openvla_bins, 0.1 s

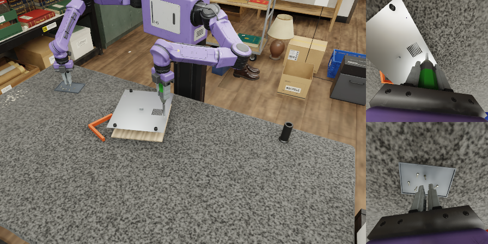R -656 -232 1599, -2 78 62, 99 -6 11, 12. L -87 -123 1242, -2 76 65, 68 48 -55, 33. Base. Camera 919, 1 -76 -65

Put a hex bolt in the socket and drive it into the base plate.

128 128 128 128 128 128 32 128 129 129 128 128 128 63 128 128 128
